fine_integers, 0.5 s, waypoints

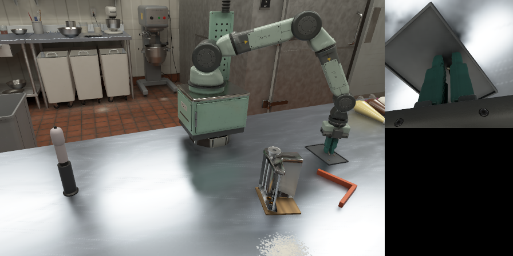R 295 420 16, 0 -1 -100, 53 85 -1, 11. Camera 975 -466 579, -84 32 -44, 35 94 1
29538,41974,1605,-8605,-30198,148,1108

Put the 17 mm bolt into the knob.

29073,42289,1554,-8605,-30193,153,8
